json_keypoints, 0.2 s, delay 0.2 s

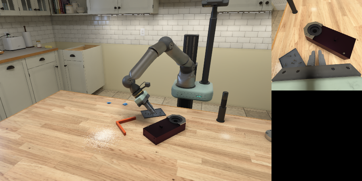R 606 -137 86, 1 66 -75, 100 0 2, 10. Base. Camera 1518 95 608, -87 -32 -38, -34 94 -2
{"arm": {"points": [604.2, -216.9, 176.3, 590.3, -137.4, 86.2, 620.7, -137.3, 86.8]}, "base": [0.0, 0.0, 0.000]}

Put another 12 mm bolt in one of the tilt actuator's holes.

{"arm": {"points": [557.0, -161.8, 188.5, 532.5, -126.2, 75.5, 561.8, -118.0, 75.8]}, "base": [0.0, -0.1, 0.000]}
